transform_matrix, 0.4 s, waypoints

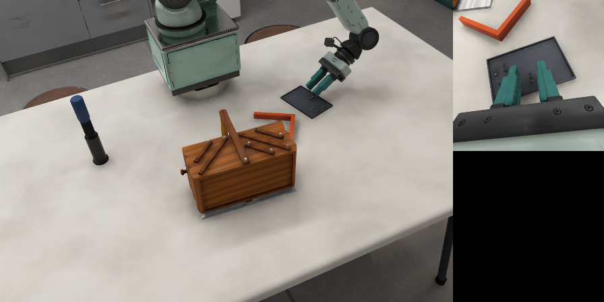R 261 311 41, 6 -82 -58, -100 -7 0, 28. Camera 1240 -337 920, -67 22 -70, 39 92 -8
matrix: 0.045 -0.997 0.060 0.261 -0.574 -0.075 -0.815 0.311 0.817 0.003 -0.576 0.041; gripper: 0.028

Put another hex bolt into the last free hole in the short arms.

matrix: 0.046 -0.997 0.059 0.261 -0.574 -0.075 -0.815 0.310 0.817 0.003 -0.576 0.020; gripper: 0.013
